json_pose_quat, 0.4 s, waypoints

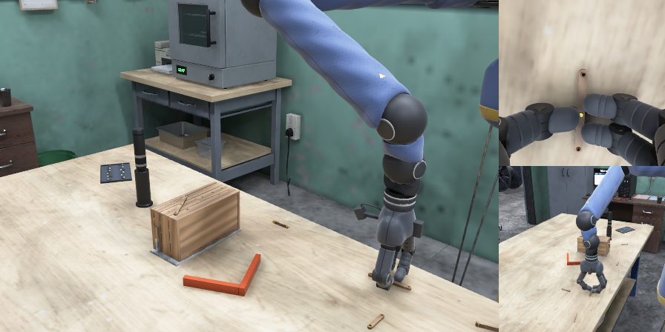R 530 -92 10, -3 -1 -100, -93 -36 3, 1, tips 0 -13 158, 15 10 160, -15 10 160. Base. Camera 1244 434 593, -53 -77 -37, -83 56 0
{"arm": {"position": [0.530, -0.092, 0.010], "rotation": [0.014, 0.825, -0.564, -0.009], "gripper": 0.001, "thumb": [0.000, -0.013, 0.158], "index": [0.015, 0.010, 0.160], "middle": [-0.015, 0.010, 0.160]}, "base": [0.000, 0.000, 0.000]}

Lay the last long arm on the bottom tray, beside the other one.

{"arm": {"position": [0.581, -0.192, 0.098], "rotation": [0.013, 0.892, -0.451, -0.008], "gripper": 0.000, "thumb": [0.000, -0.009, 0.156], "index": [0.015, 0.007, 0.159], "middle": [-0.015, 0.007, 0.159]}}
